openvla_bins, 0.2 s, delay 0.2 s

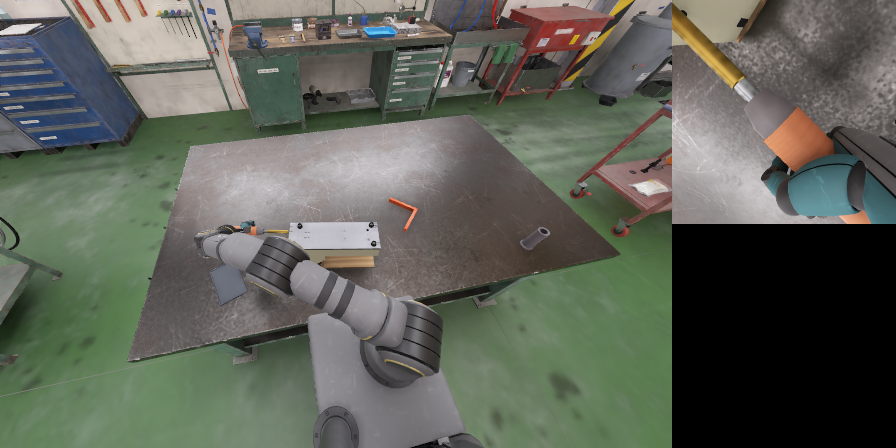R -310 -17 797, 7 -75 66, -2 66 75, 0, tips 30 55 85, 17 30 59, 5 29 59. Base. Camera 1544, 0 -59 -80

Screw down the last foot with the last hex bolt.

128 126 122 158 130 129 0 128 128 128 128 128 128 128 128 128 128 128 128
